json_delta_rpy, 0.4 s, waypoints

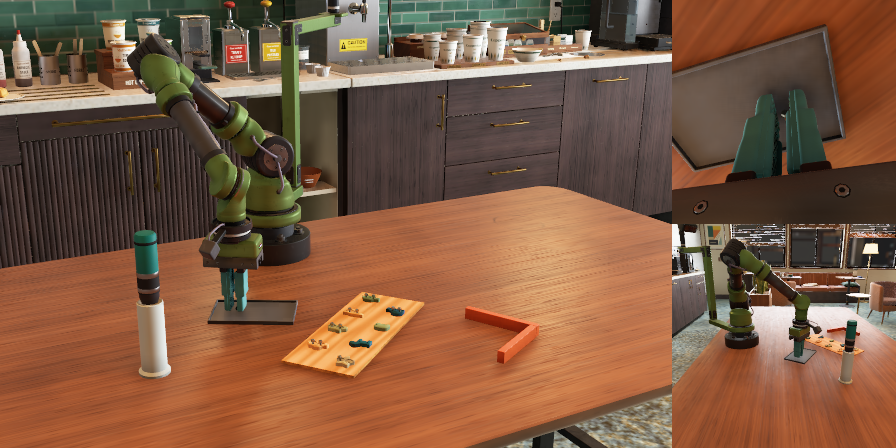R 63 -319 22, -1 4 -100, -99 -17 0, 11. Camera 664 -1599 605, -29 91 -30, 95 31 0

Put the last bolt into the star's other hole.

{"arm": {"position": {"x": 0.1, "y": -0.1, "z": -7.8}, "rotation": {"roll": -0.1, "pitch": 0.0, "yaw": -0.1}, "grip": 0.00}}
